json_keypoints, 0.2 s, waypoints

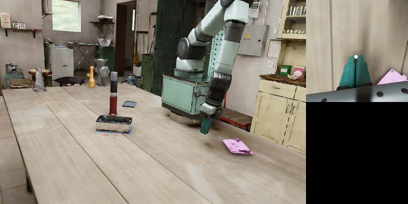R 152 257 60, 3 -15 -99, -97 -23 0, 6. Camera 884 850 420, -58 -77 -27, -81 58 8
{"arm": {"points": [148.4, 275.0, 178.7, 165.1, 260.0, 60.1, 139.7, 253.8, 60.2]}}

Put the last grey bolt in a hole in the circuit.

{"arm": {"points": [118.4, 329.2, 176.2, 137.2, 308.1, 59.0, 114.9, 301.2, 59.0]}}
